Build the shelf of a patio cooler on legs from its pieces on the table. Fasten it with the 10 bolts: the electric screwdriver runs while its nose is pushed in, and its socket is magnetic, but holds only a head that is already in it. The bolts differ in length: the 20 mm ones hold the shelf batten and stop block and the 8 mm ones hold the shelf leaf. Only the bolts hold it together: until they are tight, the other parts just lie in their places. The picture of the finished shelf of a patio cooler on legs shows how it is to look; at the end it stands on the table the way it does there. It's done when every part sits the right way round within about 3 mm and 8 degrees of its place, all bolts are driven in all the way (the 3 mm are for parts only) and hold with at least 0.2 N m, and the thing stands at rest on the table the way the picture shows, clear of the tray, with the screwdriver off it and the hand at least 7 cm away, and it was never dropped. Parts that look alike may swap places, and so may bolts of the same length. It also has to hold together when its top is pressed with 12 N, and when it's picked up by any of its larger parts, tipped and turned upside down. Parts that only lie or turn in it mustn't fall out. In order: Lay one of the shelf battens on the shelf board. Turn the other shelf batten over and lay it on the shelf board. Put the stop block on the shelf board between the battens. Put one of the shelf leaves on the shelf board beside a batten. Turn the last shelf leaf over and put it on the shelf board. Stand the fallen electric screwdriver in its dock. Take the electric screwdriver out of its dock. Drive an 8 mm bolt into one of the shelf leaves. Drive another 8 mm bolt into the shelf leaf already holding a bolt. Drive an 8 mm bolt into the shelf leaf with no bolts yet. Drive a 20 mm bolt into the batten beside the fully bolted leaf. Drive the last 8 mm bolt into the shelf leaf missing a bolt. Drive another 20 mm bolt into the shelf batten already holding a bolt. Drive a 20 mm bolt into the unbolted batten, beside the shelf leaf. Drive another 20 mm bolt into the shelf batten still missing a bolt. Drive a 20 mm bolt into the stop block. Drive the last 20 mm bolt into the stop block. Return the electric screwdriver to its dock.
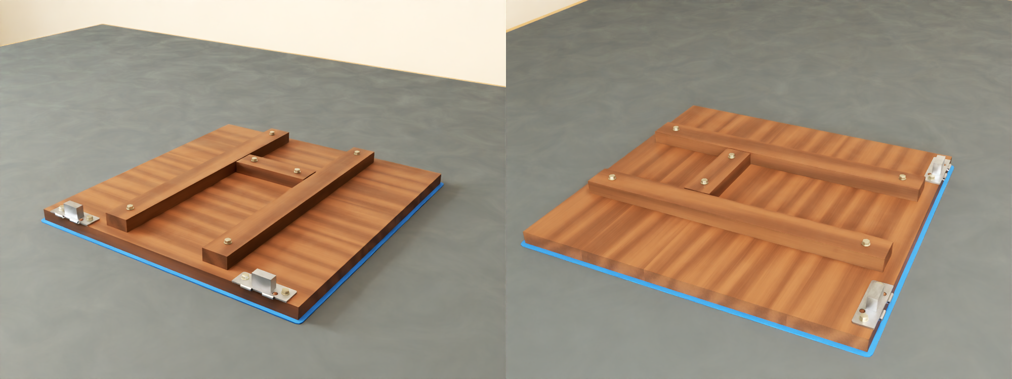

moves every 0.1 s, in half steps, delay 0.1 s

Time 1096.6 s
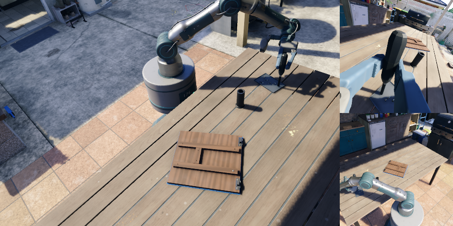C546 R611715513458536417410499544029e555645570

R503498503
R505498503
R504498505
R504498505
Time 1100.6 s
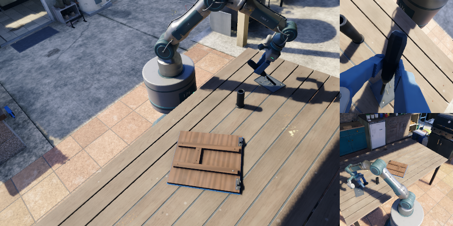C546 R586725528453588512525500597029e536626548

hold
hold
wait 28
R497500503499500496500
R496508508496500489500
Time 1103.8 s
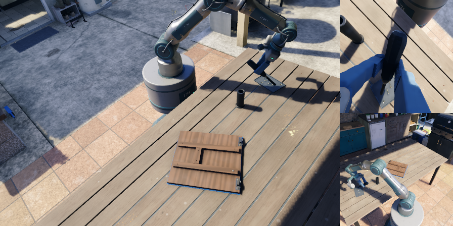C546 R587725528454588512525500597029e536626548

R496518512495500480500
R497524516493498473500
R497526516493498473500
R499522515494500475500
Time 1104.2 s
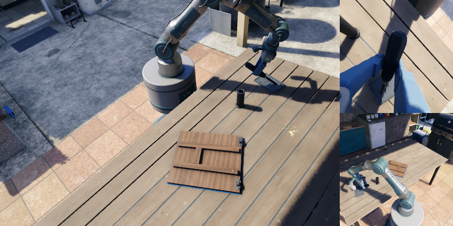C546 R586730531467594508524500597029e531621551

R501520510495500480500
R504516505498500488500
R505510503498500494500
hold
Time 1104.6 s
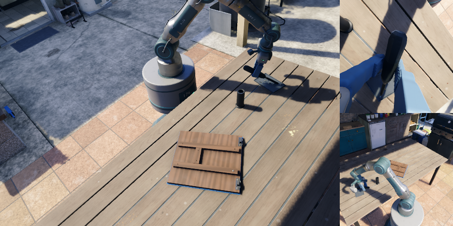C546 R587735532478597506524500597029e527617553

R498496501499500498500
hold
hold
hold
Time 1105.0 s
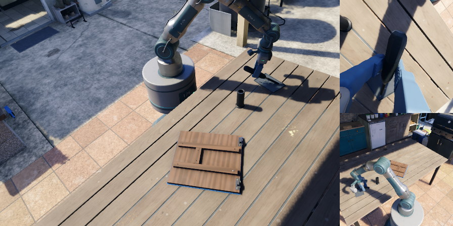C546 R587736533479598505524500597029e527617553

hold
R497498499
hold
R497500499
hold
R496500501
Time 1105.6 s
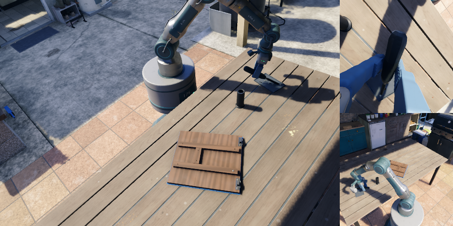C546 R587736532479598505524500597029e527617553

R496500501
R498496501
hold
R497494499
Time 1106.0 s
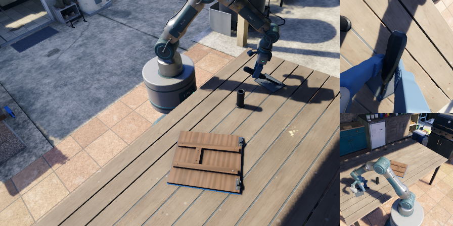C546 R587736532479598505524500597029e527617553

hold
hold
hold
hold
hold
R498496501
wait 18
R500496500
R504496499
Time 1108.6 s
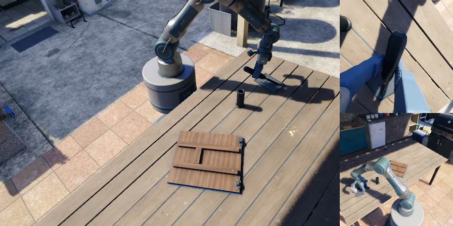C546 R587736532479598505524500597029e527617553

R509496497
R511496496
R511496496
R509496497
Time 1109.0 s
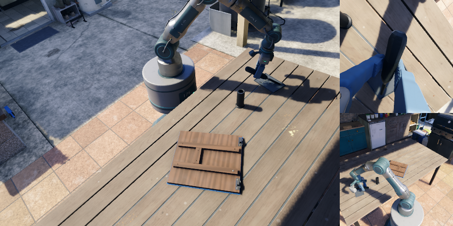C546 R589736532479598505524500597029e529618552

R511496496
R511496496
R508496497
R506496498
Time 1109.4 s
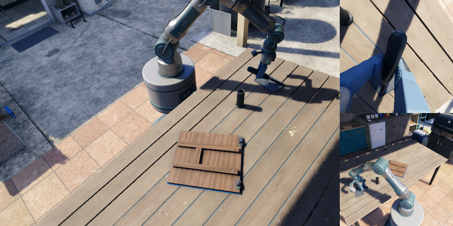C546 R592736531479598505524500597029e530620552

R503498497
hold
hold
R498496501
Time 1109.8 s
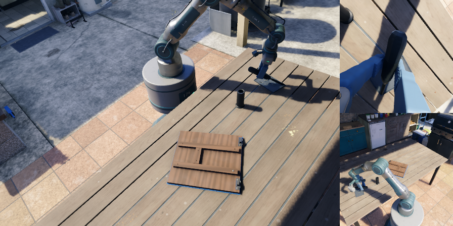C546 R593737531479598505524500597029e531620552

hold
hold
hold
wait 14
R497498499494496502500
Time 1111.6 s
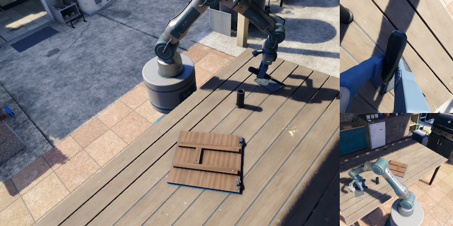C546 R593736531479598505524500597029e531620552

R497498497483490506500
R496498495473486509500
R496500495471482508500
R496500495471482508500
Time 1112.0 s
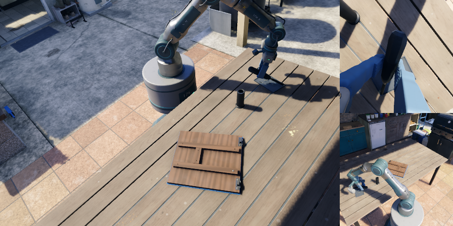C546 R593737530476597493518511598029e532620555

R496500495471482508500
R496500495472482510500
R494498494472482510500
R494500494473482509500
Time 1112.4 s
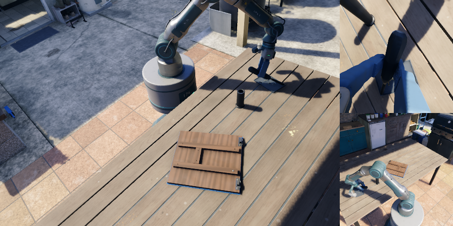C546 R592737529474592470505533594029e534621561

R494500494473484509500
R495498497477486508500
hold
hold
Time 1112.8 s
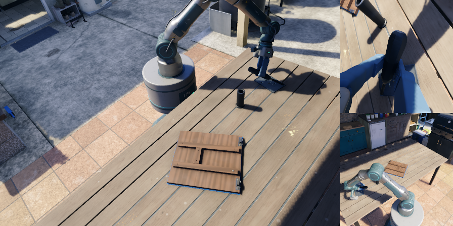C546 R592738528475582449492550586029e536622567

hold
R497498499
hold
hold
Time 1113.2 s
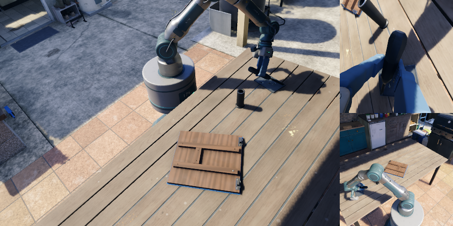C546 R592738528475582448491551585029e536622567

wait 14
R498498501504502501500
R499496503518510498500
R499496504528516497500
R500496506532518493500
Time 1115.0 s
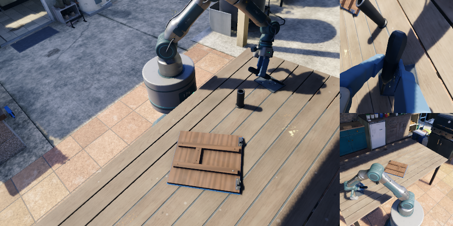C546 R592738528474585453495547588029e536622566

R500498506532520493500
R500498506533520493500
R499496504533520493500
R499496504532520493500
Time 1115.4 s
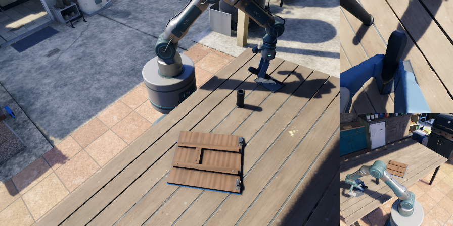C546 R592737529474594478509525596029e533620559

R502496506532520493500
R502494506532520493500
R502494506532520493500
R501494504532520493500
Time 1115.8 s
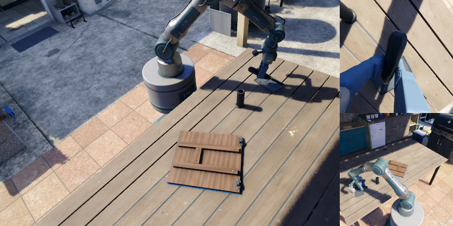C546 R593737531479598504524501597029e531620552

R501494504532520493500
R501492502532520493500
R501492502532520493500
R501494502532520493500
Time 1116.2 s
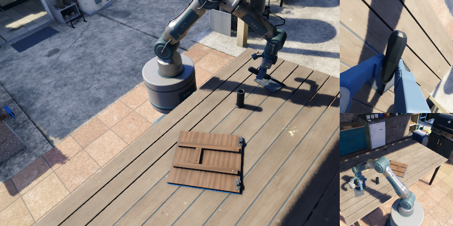C546 R594736531487595529536477590029e529621545

R501494504532520493500
R501492502532520495500
R500492500528518497500
R500496500516510499500
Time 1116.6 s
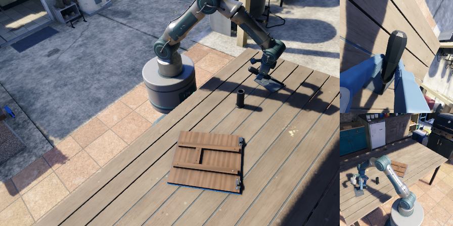C546 R595734532498586551545455577029e528623537

hold
hold
R498498501
hold
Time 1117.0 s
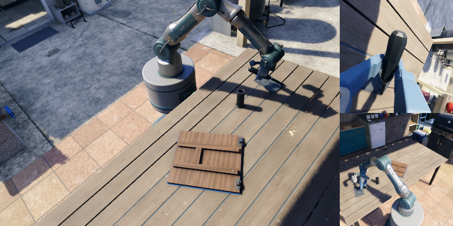C546 R595734532502582558548449571029e528624535

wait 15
R496500499491496503500
R494502500479488507500
R493504498470484510500
R495504497468482511500
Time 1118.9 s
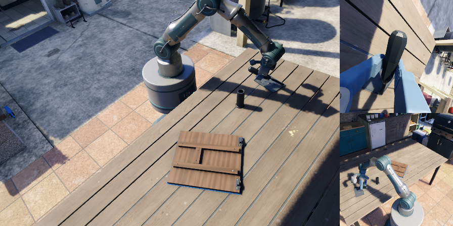C546 R595734532498585552545454577029e528624537

R495504497467482509500
R495504497468482511500
R495504497467482509500
R494502496467482509500
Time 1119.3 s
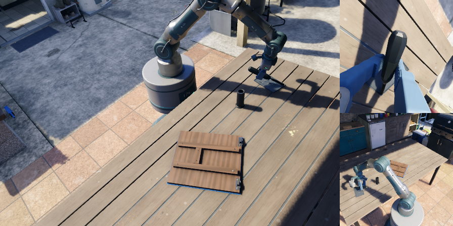C546 R594736531487595529536477590029e530621545

R494502496468480511500
R494500496468480511500
R494500496470482510500
R494500494470482510500
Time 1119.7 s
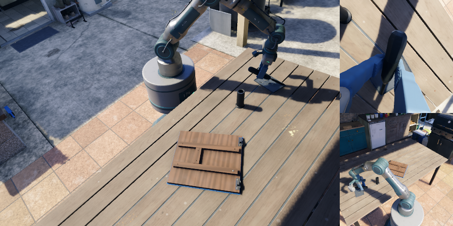C546 R593737531479598504524502597029e531620552

R494500494469480508500
R496498493467480509500
R496498495468480511500
R496498495468482511500
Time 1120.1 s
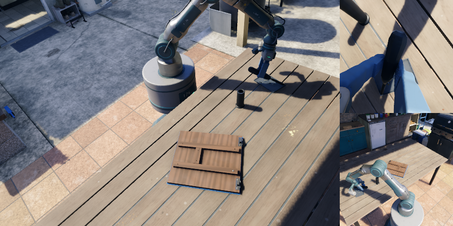C546 R592737529475594478509525596029e533620559

R494498494469482508500
R494498494469480508500
R496498495477486508500
R497496499489494504500
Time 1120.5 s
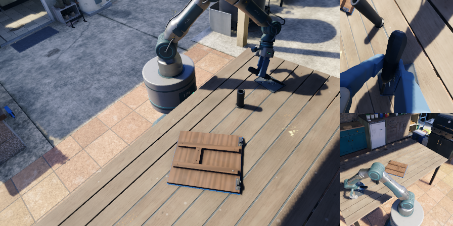C546 R592737528474585454494547588029e535622565

hold
hold
hold
hold
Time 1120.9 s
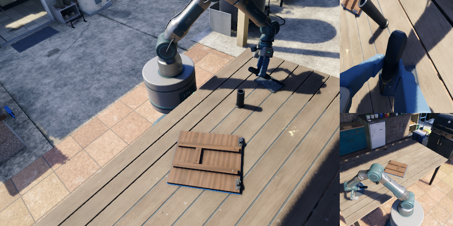C546 R592737528474582449491551586029e536622567

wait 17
R496502501501500496500
R494508502502502489500
R492512503504504486500
R492514503505504484500
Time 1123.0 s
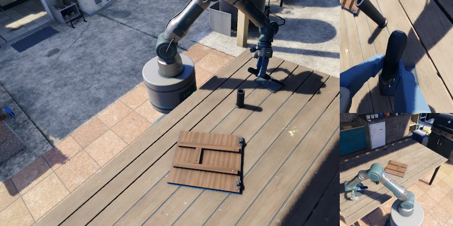C546 R591739528477583449494551586029e535621567

R491510503504504488500
R487498505503502495500
R487490505
R487484505499500498500
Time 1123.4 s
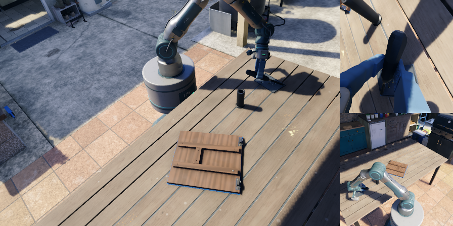C546 R590741528483586452500549587029e533619566

R490478501502500499500
R491470499505500503500
R495466491511502507500
R497468484518502511500
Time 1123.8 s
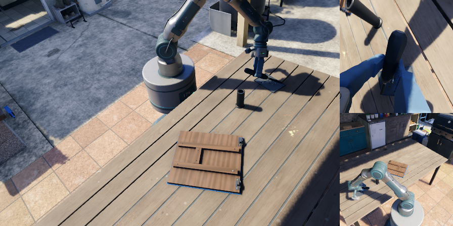C546 R588737529483587454499547588029e529617566

R499468477524502515500
R500464475525504519500
R502462474526504521500
R502462476526506521500
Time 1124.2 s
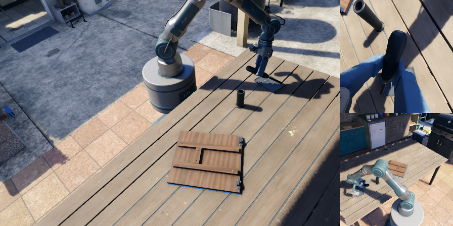C546 R588731525473591469497532595029e529617560

R502464476526508521500
R504464475524508521500
R505468477522508522500
R507472483520508521500
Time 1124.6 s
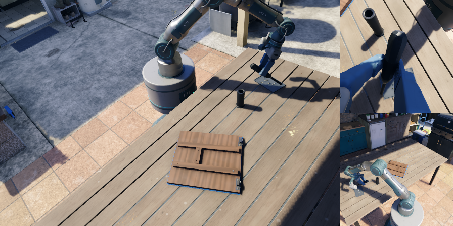C546 R589724520458590488498512599029e535623552

R504478488514506516500
R502482489508504512500
R500488494504504507500
hold
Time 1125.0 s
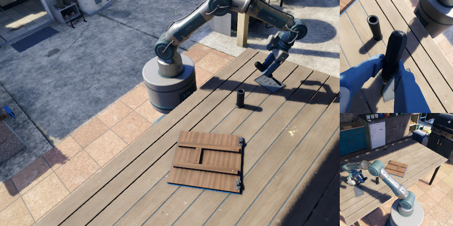C546 R591720517447585500502501600029e541632546

hold
hold
hold
hold
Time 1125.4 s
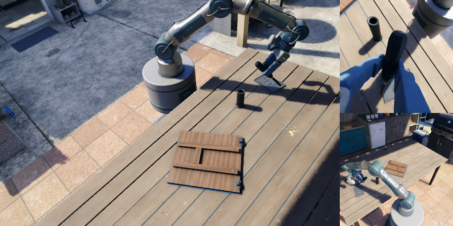C546 R591719516446584502503500600029e542633546

hold
hold
hold
hold
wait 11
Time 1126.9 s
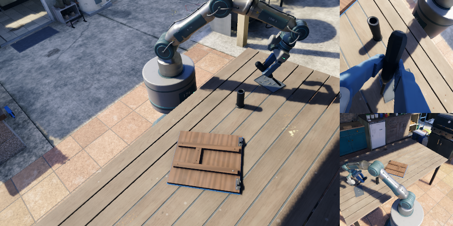C546 R591719516446584502503500600029e542633546

hold
hold
hold
hold
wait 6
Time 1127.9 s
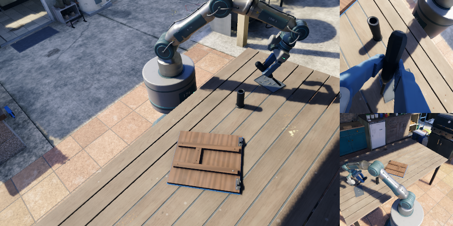C546 R591719516446584502503500600029e542633546

hold
hold
hold
hold
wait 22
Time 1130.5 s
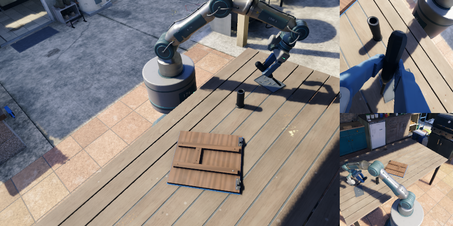C546 R591719516446584502503500600029e542633546

R494490496
R487474487500498500500
R478462472499496504500
R464460451499492511500
R453468431499490515500
